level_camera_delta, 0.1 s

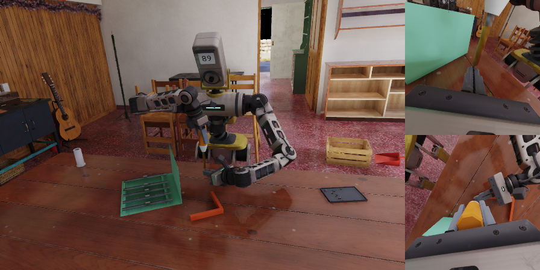R -22 421 1014, 23 97 12, 51 -1 -86, 33. L -19 577 1002, -67 24 70, 73 0 69, 2. Base. Camera 1417, -2 37 93, 100 6 0

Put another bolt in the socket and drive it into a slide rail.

R500500500500500500490 L500500500500500500498
